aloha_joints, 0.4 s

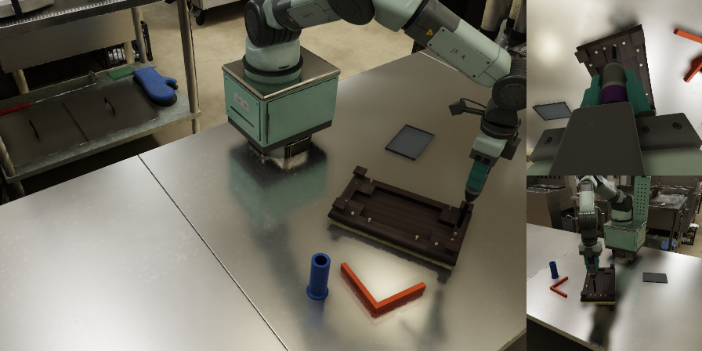R joints 9 56 38 73 -34 64 13, 580 91 215, -2 1 -100, 33 -94 -2, 33. Camera 972 -709 882, -63 42 -65, 56 83 0
[0.155, 0.981, 0.669, 1.269, -0.592, 1.113, 0.224, 0.35]

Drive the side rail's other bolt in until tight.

[0.155, 0.984, 0.667, 1.268, -0.593, 1.110, 0.223, 0.00]
